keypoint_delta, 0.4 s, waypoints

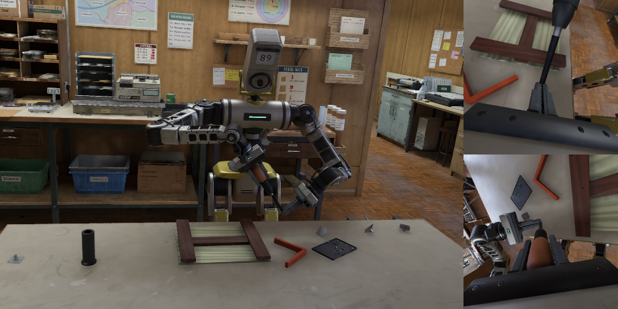R 148 530 1532, 57 82 7, -80 58 -14, 35. L 251 658 1545, -72 69 -10, -14 0 99, 2. Base. Camera 1515, 2 28 96, 100 -6 0

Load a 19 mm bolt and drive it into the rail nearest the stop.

R503503501490506497506494500 L507511500479474494478474502 B500500500
